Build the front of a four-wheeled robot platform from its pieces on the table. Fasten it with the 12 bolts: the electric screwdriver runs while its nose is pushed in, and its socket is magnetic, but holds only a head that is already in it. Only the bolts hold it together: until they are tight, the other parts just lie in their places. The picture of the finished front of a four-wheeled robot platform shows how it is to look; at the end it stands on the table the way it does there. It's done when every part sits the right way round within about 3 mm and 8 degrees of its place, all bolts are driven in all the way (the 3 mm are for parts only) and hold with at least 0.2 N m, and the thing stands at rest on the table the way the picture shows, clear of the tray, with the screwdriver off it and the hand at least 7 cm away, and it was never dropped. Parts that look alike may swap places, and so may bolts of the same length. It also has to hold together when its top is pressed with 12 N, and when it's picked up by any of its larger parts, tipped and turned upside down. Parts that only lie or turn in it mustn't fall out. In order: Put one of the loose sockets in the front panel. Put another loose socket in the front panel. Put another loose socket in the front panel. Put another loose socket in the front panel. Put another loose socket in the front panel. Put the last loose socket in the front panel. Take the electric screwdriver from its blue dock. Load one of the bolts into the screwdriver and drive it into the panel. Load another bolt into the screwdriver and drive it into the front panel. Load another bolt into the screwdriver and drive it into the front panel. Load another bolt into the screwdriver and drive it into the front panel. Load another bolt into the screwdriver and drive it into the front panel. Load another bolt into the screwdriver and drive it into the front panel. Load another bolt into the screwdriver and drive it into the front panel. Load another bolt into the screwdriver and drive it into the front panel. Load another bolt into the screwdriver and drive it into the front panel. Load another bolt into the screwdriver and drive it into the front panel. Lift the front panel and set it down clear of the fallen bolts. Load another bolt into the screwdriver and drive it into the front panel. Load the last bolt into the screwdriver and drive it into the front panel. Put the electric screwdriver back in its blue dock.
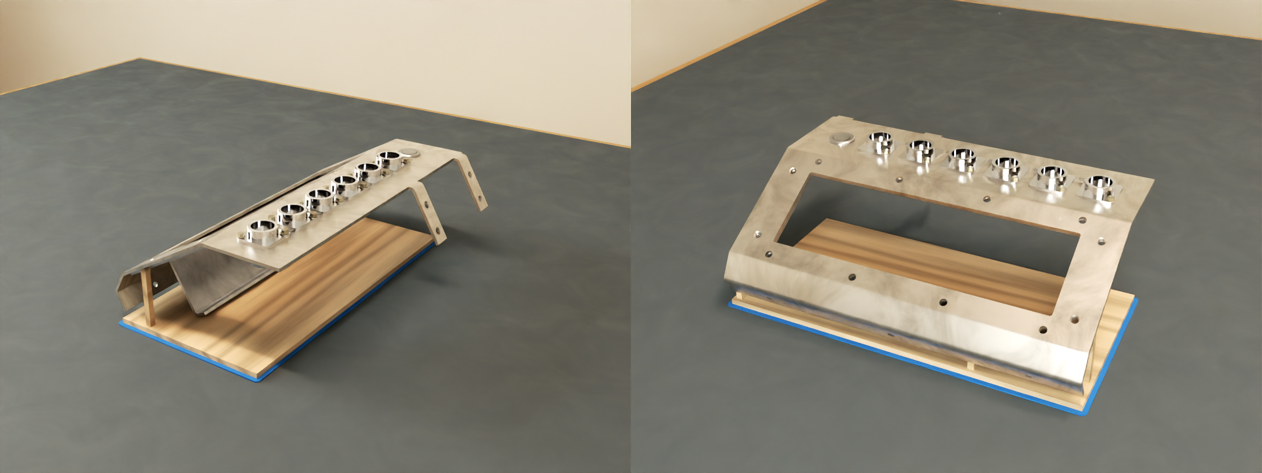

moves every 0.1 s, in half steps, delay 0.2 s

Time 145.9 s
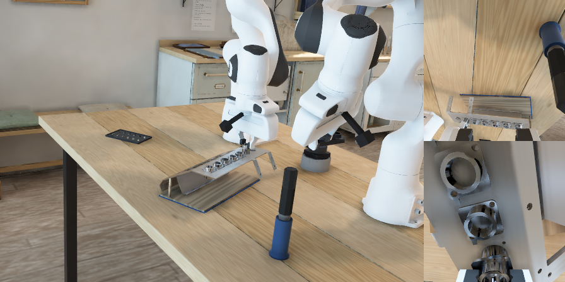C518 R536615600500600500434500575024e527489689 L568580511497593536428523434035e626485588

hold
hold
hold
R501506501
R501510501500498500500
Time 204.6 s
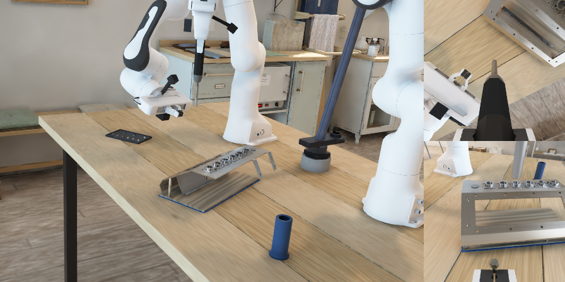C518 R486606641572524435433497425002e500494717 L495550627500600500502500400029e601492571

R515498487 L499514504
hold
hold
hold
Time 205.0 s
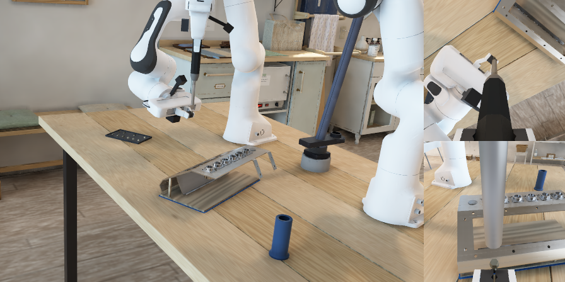C518 R493604634572521434433499426002e502493714 L493552634499600500501500400029e596495571

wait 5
L499502499
L500510497
L501516499
L501518499
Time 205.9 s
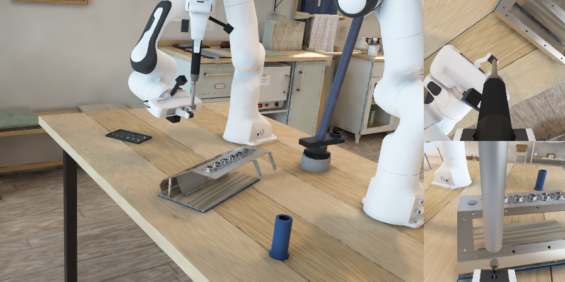C518 R493604634572521434433499426002e502493714 L493552634499600500501500400029e596495571

L500516497
L499510499
L500504500
hold
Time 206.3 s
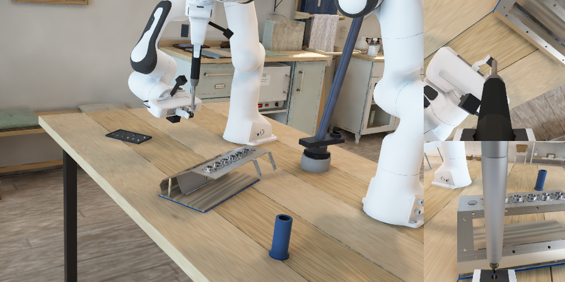C518 R493604634572521434433499426002e502493714 L493556634499600500501500400029e596495571

L500500500
hold
hold
hold
hold
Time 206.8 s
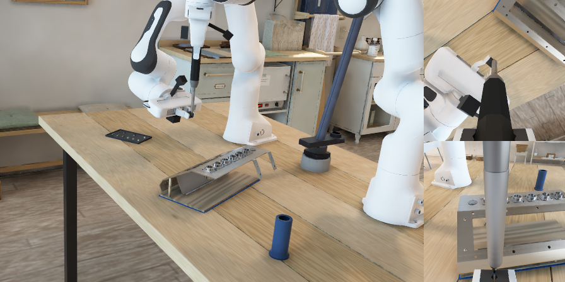C518 R493604634572521434433499426002e502493714 L493557634499600500501500400029e595495571

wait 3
L501498501
L501500501500516500500
L501500501500540500500
L500500500500560500500
L500500500500572500500
L500500500500578500500
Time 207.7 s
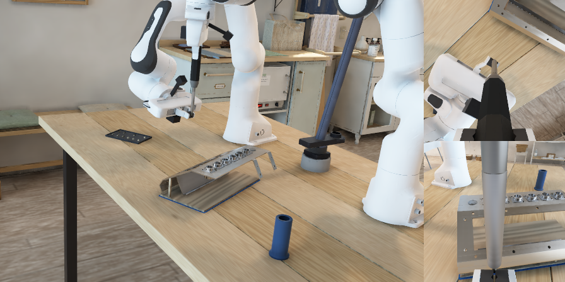C518 R493604634572521434433499426002e502493714 L493557634499600500475500403029e595496570

L499500499501580499500
L500500500500578500500e487508482
L499500501500576500500
L500500500500548500500
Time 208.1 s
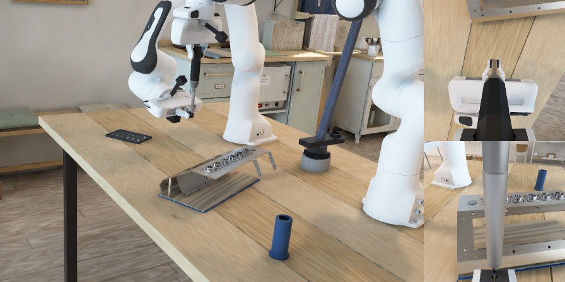C518 R493604634572521434433499426002e502493714 L493557634500600501430500428029e594496568

L500500500501506499500
L500498500500484500500
hold
hold
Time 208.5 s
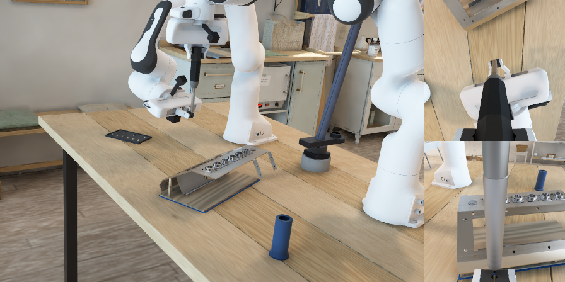C518 R493604634572521434433499426002e502493714 L493557634500600501415500447029e592498566

hold
hold
hold
R500500500500500500514
R500500500500500500508
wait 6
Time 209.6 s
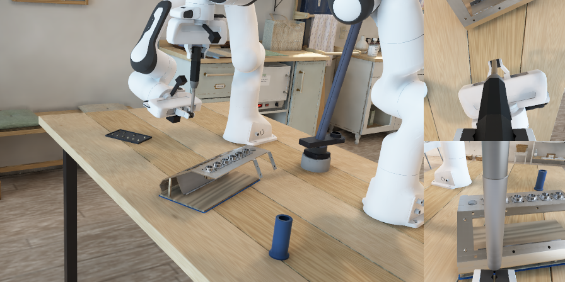C518 R493604634572521434433499426003e502493714 L493557634500600500416500445029e593497566

hold
hold
hold
hold
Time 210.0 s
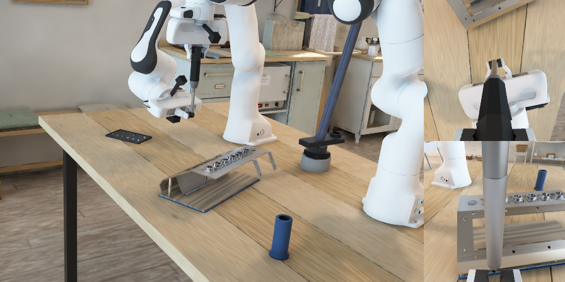C518 R493604634572521434433499426009e502493714 L493557634500600500416500445029e593497566

hold
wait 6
R492500509 L500488497
R480502519 L501476493
R459506538500498508500 L506482464
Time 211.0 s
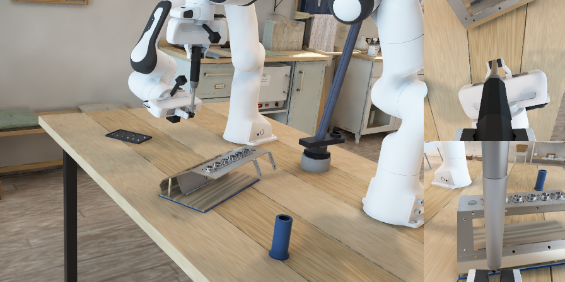C518 R493604634572521434433499426009e502493714 L493557634500600500416500445029e593497566

R443510553498496520500 L511500432
R431520567491488546500 L512512405
R429534571486478571500 L513516398
R425542572485468584500 L513516395500500500500
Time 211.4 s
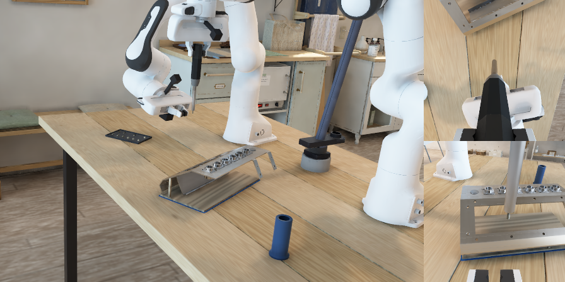C518 R485605641571526435434494425009e502493717 L494555627499600500416500445029e597494564

R427546574488462587500 L513516392
R428546575492454585500 L514514390
R431544575498448582500 L518514389
R431542578502442578500 L518514392
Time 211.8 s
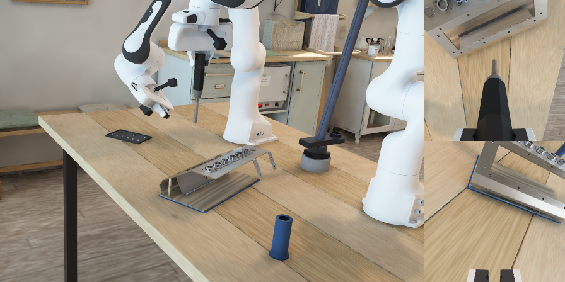C518 R468615659559561446472453416009e507490717 L497559602500600501416500446029e612487564

R434540578504438575500 L517514390
R435538579510434569500e502498507 L518512392
R437536580515430566500 L518512392
R438536579521428560500 L516516403
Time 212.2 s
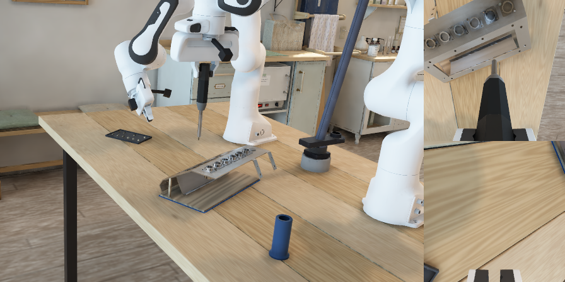C518 R455623674539585464529452417009e509489717 L501562581500600501416500446029e618485568

R442538577525428553500 L515524413
R454546564523440540500 L510528444
R469558542517460526500 L505528477
R487558523509478514500 L500522500
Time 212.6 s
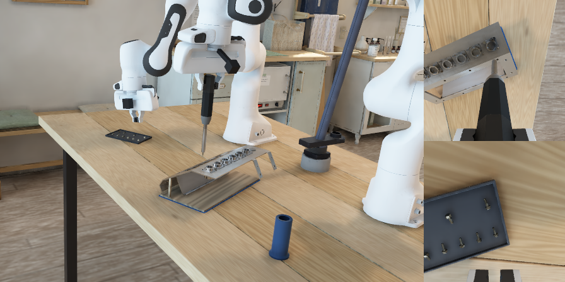C518 R442630691511599490581485443009e505491720 L504566561499600501416500445029e621484569

R498546509
R499526501
R501512499501500501500
L500498500
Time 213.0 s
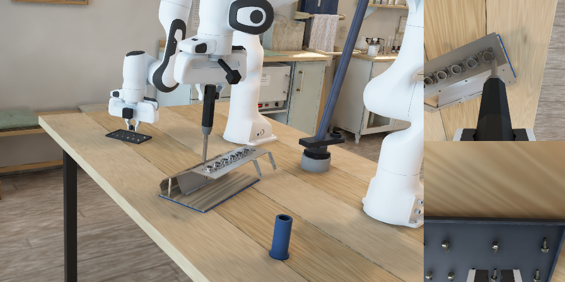C518 R437641697500600499592500460009e496497720 L505571558500600501416500445029e620485567

hold
hold
hold
hold
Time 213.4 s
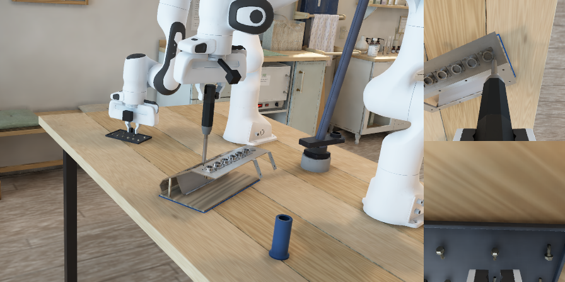C518 R437642697499600499592501460009e494497719 L505571558500600501416500445029e620485567

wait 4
R500502500 L499502499
R500508500500498500500 L500510497
R501508499 L501512499
L500506500
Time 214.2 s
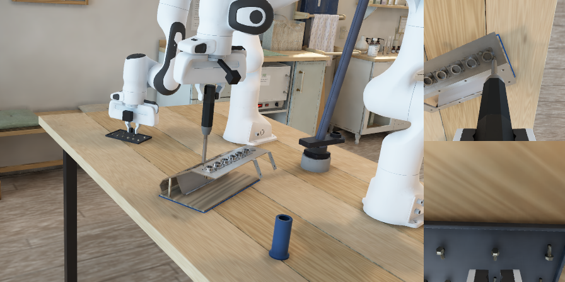C518 R437643697499600499592501460009e494498719 L505572557500600501416500445029e619485566

hold
R500502500
hold
hold
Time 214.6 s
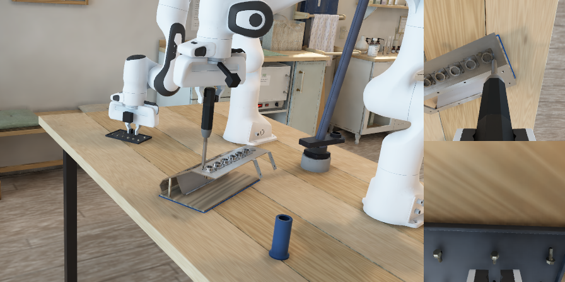C518 R438644697499600499592501461009e493498719 L505573557499600501416500445029e619485565

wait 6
L499498501
L499502501
R500502500 L499506501
R500504500501498499500 L499508501
L500504500
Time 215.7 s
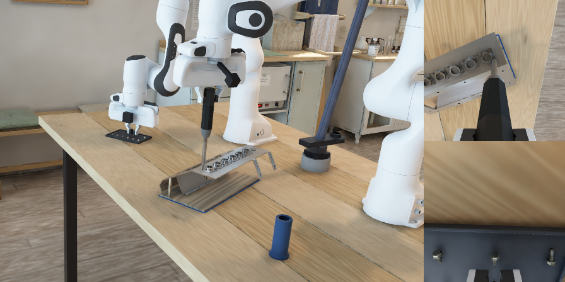C518 R437644697499600499592501461009e493498719 L504573558500600501416500445029e619485565

R500502500 L499502499
R500502500
L500498500
R500502500
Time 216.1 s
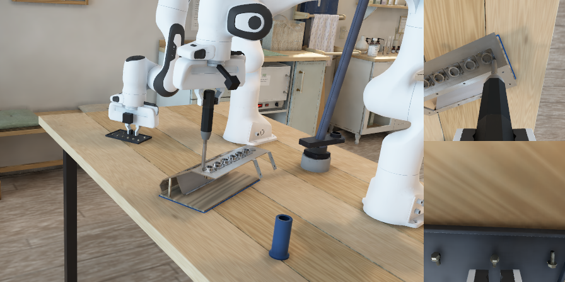C518 R438645697500600500592500461009e492499719 L504575558500600501416500445029e618485564

hold
hold
hold
hold
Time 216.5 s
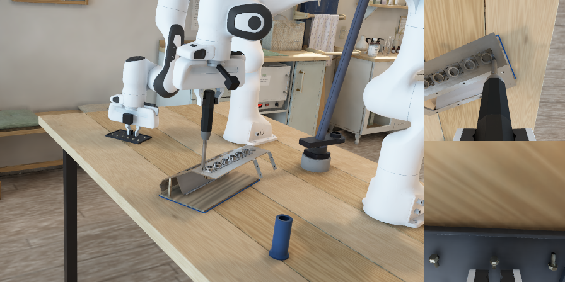C518 R438645697500600500592500461009e492499718 L504575558500600501416500445029e618485564

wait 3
R501502499 L500500500
L500504500
hold
L500502500
R499500499
hold
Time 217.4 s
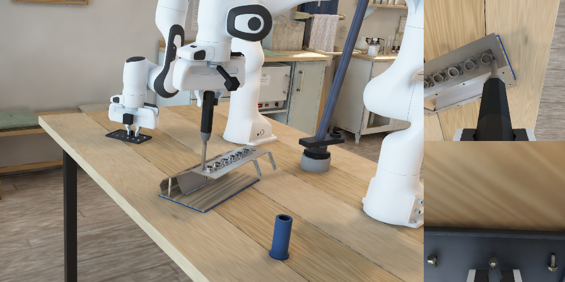C518 R438645697500600500592500461009e492499718 L504575558500600501416500445029e618485564

R500502500
hold
R500502500
hold
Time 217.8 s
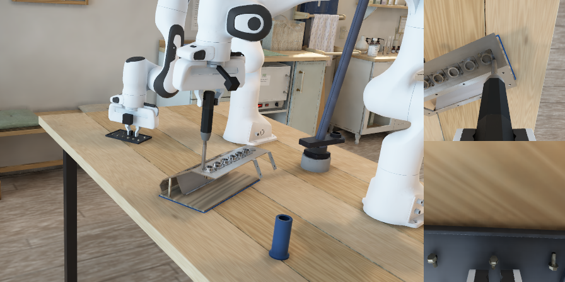C518 R438645696500600500592500461009e492499718 L504575558500600501416500445029e618485564

R500502500
R500502500499502501500
hold
hold
hold
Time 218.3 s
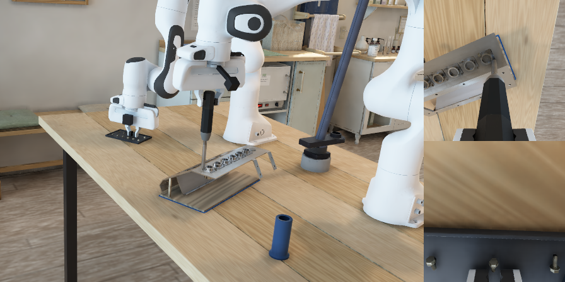C518 R438646696499600500592500461009e491500718 L504575558500600501416500445029e618485564

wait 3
L500506500
L500508500
L500510500
hold
L500508500
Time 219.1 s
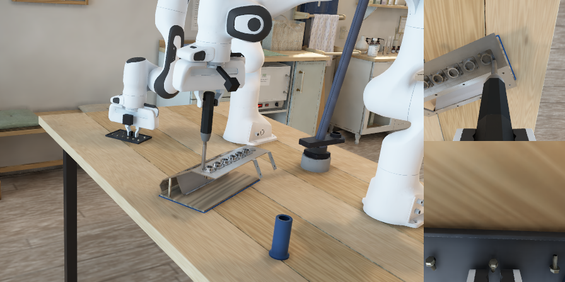C518 R438646696499600499592500461009e491500718 L504576558500600501416500445029e618485563

hold
hold
hold
hold
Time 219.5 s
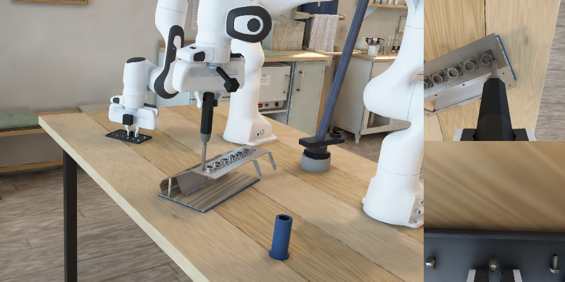C518 R438646696499600499592500461009e491500718 L504576558500600501416500445029e618485563

L501508501
L501510501
L500510500
L500510500
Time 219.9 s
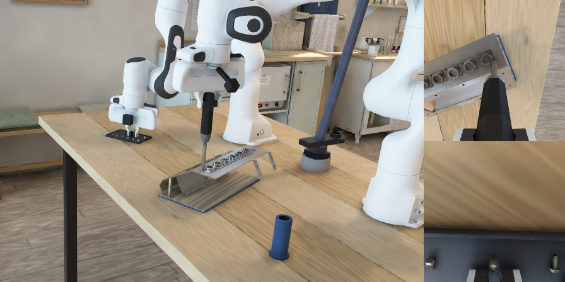C518 R438646696499600499592500461009e491500718 L504576558500600500416500445029e618485563

L500510500
L501512501
hold
hold
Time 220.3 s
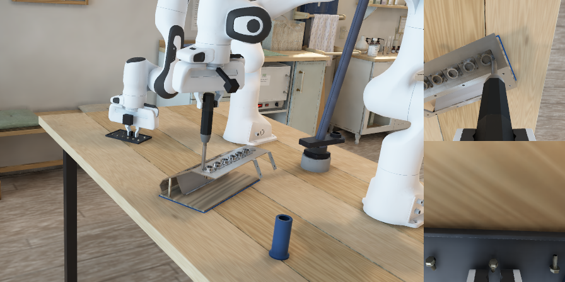C518 R438646696499600499592500461009e491500718 L504576558500600501416500445029e617485563

hold
hold
hold
L500512500
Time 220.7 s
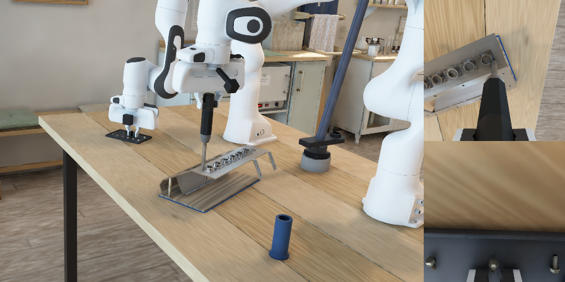C518 R438646696499600499592500461009e491500718 L504577558500600500416500445029e617485563

hold
hold
hold
hold
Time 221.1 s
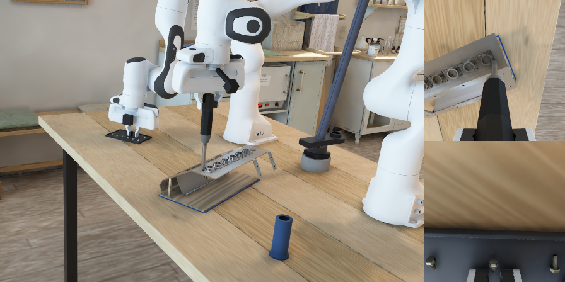C518 R438646696499600499592500461009e491500718 L504577558500600500416500445029e617485563

hold
L501512499
R500502500
hold
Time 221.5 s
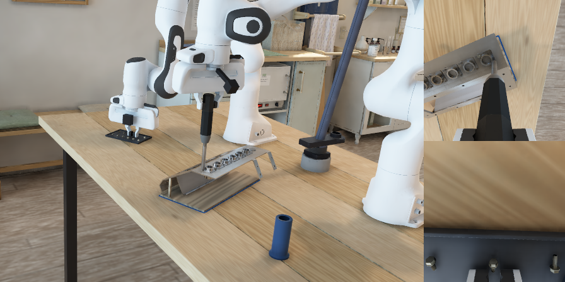C518 R438646696499600499592500461009e491500718 L504577558500600500416500445029e617485563

hold
L501512501
hold
hold
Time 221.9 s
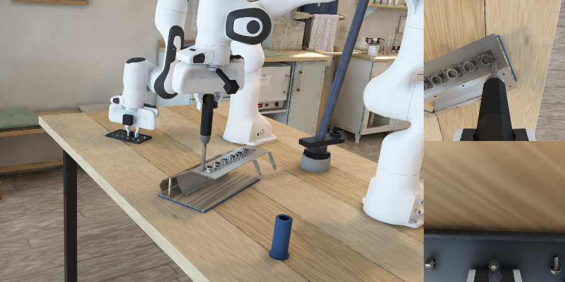C518 R438646696499600499592500461009e491500718 L504577558500600501416500445029e617485562

R500500500500500500491
hold
hold
hold
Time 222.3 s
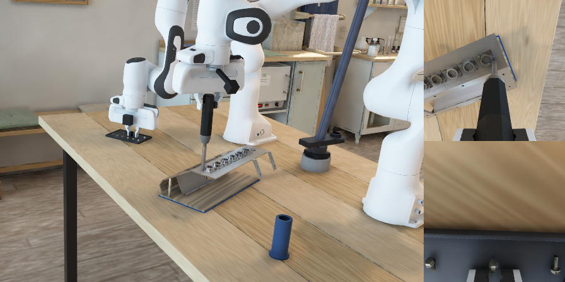C518 R438646696499600499592501461005e491500718 L504577558500600500417500445029e617485563

hold
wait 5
R500498500 L500508500
R500486500 L500500500
R501470499499502499500 L500486500
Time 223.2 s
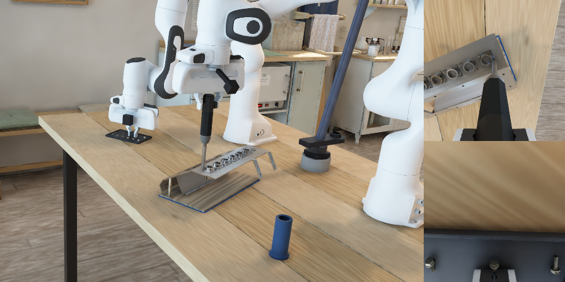C518 R438646696499600499592501461002e491500718 L504577558500600500416500445029e617485563

R507446490495510493500 L501468501
R519434474489524485500 L499454510
R533438449482544472500 L494450536
R548454430478560458500 L491460565
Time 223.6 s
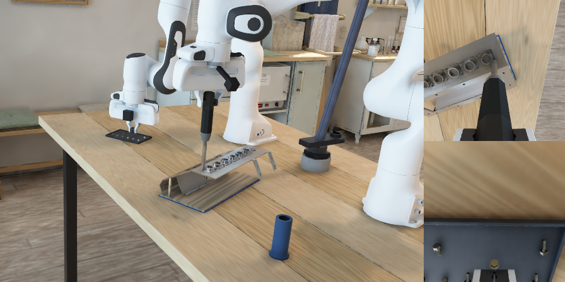C518 R438640696501600498591498458002e497496720 L504574558500600501416500445029e618485564

R555462423478568450500 L488468587
R556462421482566446500 L487470591
R556462424486564441500 L485472590
R558462425490560437500 L485472593
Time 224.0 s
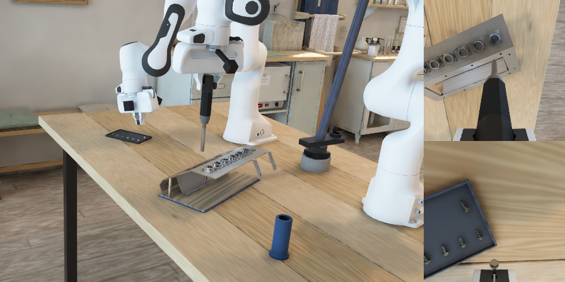C518 R449628681525594476556466425002e506490720 L502565572500600501416500445029e619485569

R558462425494558432500 L484472594
R559460427498554428500 L483472596
R562458430503550426500 L484474594
R564456431505544423500 L488476595e460516482
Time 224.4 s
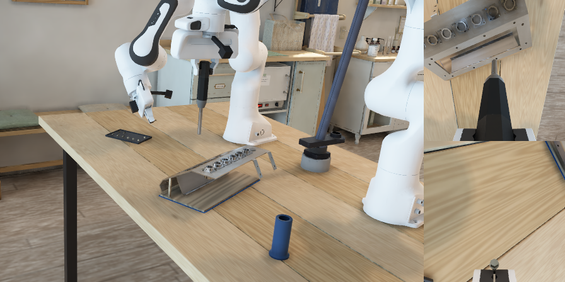C518 R461620665549575455499449414002e506490719 L499559592500600500417500445029e614486566

R565456429508538420500 L490474597
R564458431509532419500e467520513 L488474595
R565460435510524425500 L487472594
R564464439509518435500 L488474590
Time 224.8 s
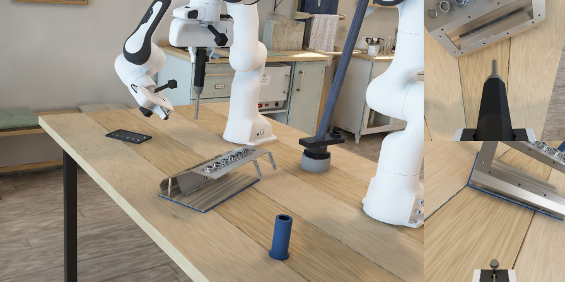C518 R473612653564549442453466419002e504492719 L497555609500600500417500445029e608489564

R563474444505510459500 L489478585
R556486451502504480500 L492488574
R541492464 L495504541
R529496478 L496516513
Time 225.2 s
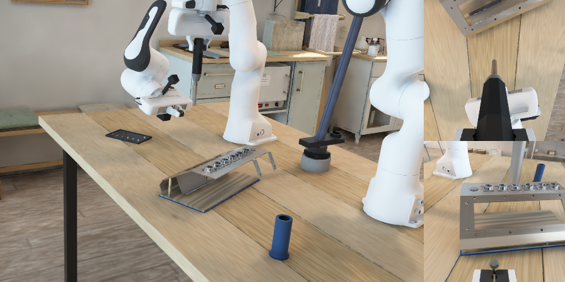C518 R488605638572522434433498426002e500494718 L494549631500600500416500445029e595496567

R512498490 L497514500
L499504499501500501500
hold
hold
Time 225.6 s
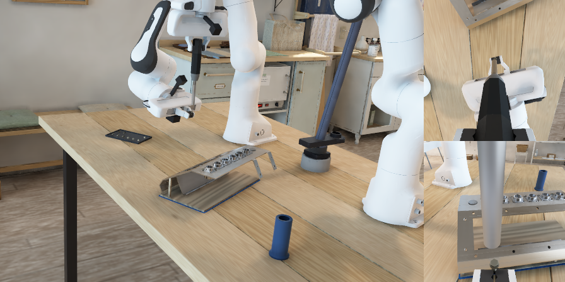C518 R493604634572521434433499426002e501493716 L493552634500600501416500445029e594497567

hold
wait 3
L500502500
L500510500
L500516500
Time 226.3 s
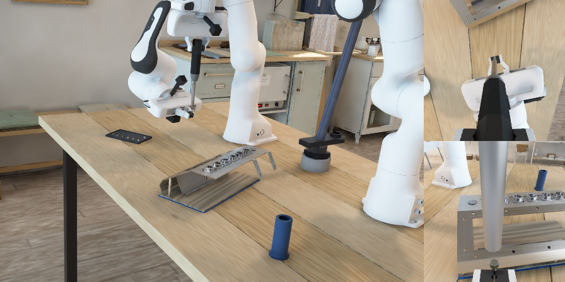C518 R493604634572521434433499426002e501493716 L493552634499600501416500445029e594496567

L499520499
L499516499
L500510497
L500502500
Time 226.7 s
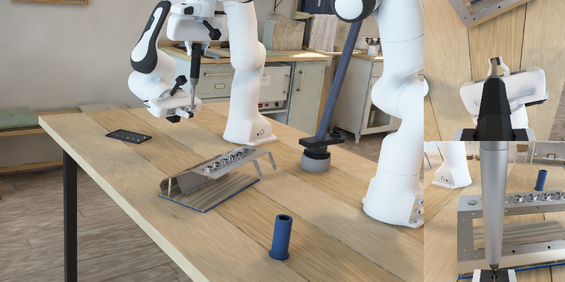C518 R493604634572521434433499426002e501493716 L493556634499600501416500445029e593497567

L500500500
L499500501
hold
hold
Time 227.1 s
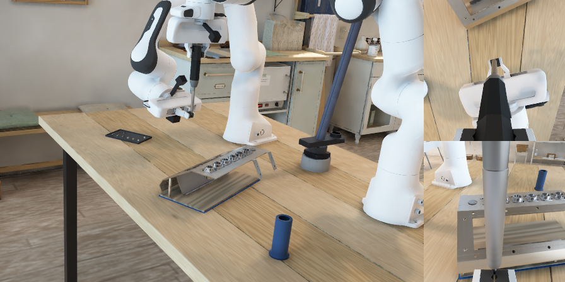C518 R493604634572521434433499426002e501493716 L493557634499600501416500445029e593497567

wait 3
L500498500500504500500
L500500500500522500500
L500500500500546500500
L500500500501564501500
